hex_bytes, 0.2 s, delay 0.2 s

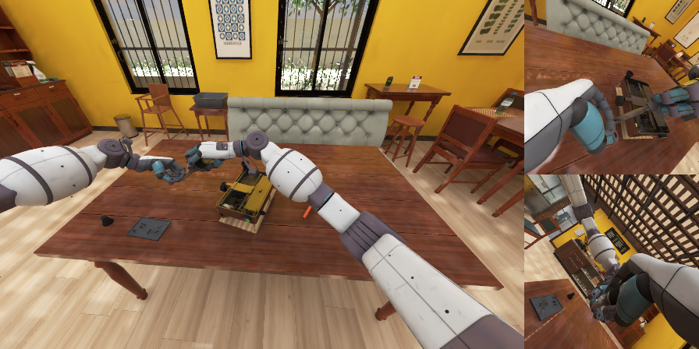R -252 387 547, -73 66 17, -68 -67 -32, 23, tips 21 31 152, 33 74 154, 8 73 154. L -336 470 554, 72 57 -40, -28 -30 -91, 0, tips 25 -48 133, 28 -65 136, 9 -55 79. Base. Head 0 38. Camera 662, 0 62 79, 100 0 0

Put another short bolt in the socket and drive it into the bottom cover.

8048007F4800800800EFD8008008008008008008008008007FE8027F8800800800FB67F98468007FA7A080080080D841800800800800800
